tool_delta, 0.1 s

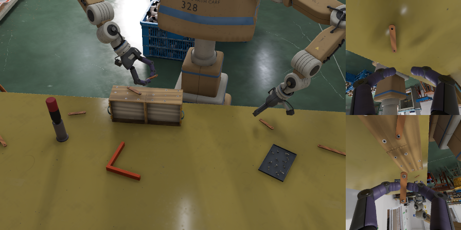R -69 811 1013, 63 75 -20, 43 -13 90, 9, tips 0 -13 129, 0 13 130. L 365 956 1003, -34 90 28, -74 -7 -67, 29, tips 0 23 130, 0 -23 131. Base. Camera 1781, 1 70 71, 100 -1 0

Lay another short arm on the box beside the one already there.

R518493494502512503491t500502499i500496498 L521484518508513504499t500500500i500500500 B500500500
